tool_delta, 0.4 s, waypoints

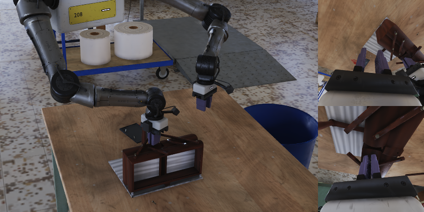R 4 992 1614, 0 100 0, 74 0 -67, 6. L 196 897 1725, 0 100 0, -62 0 -78, 26. Base. Camera 1174, 1 46 89, 100 -2 0

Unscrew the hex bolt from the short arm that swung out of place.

R499501500500500390494 L500500499 B500500500
